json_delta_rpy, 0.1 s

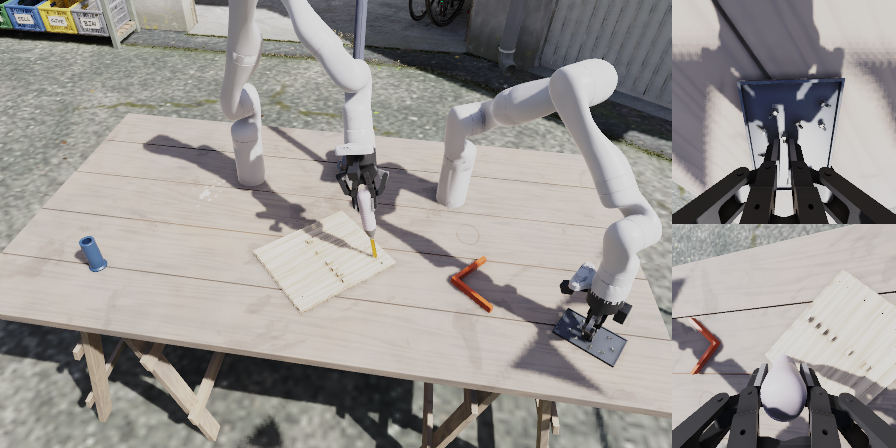R 368 80 209, 35 17 -92, -5 -98 -20, 35. L 543 654 29, 5 7 -100, -83 56 0, 8. Camera 1323 159 1017, -72 -12 -68, -16 99 0

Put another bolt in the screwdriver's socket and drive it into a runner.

{"right": {"position": {"x": 0.1, "y": 9.7, "z": 0.8}, "rotation": {"roll": -2.6, "pitch": 0.3, "yaw": 0.1}, "grip": 0.30}, "left": {"grip": 0.11}}
